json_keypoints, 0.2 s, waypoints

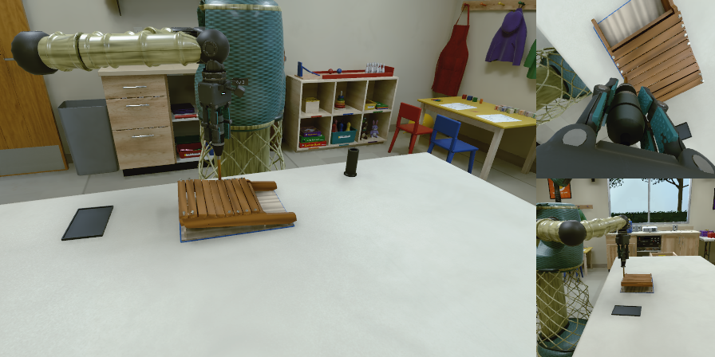R 560 -67 213, 1 0 -100, 81 -59 0, 35. Base. Camera 1463 4 517, -89 8 -45, 8 100 2
{"arm": {"points": [559.6, -67.6, 333.0, 538.0, -50.9, 212.9, 582.7, -83.3, 213.0]}, "base": [0.0, 0.0, 0.000]}

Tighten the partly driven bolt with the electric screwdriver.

{"arm": {"points": [560.1, -69.0, 333.7, 542.0, -55.2, 213.8, 578.7, -81.8, 213.7]}}
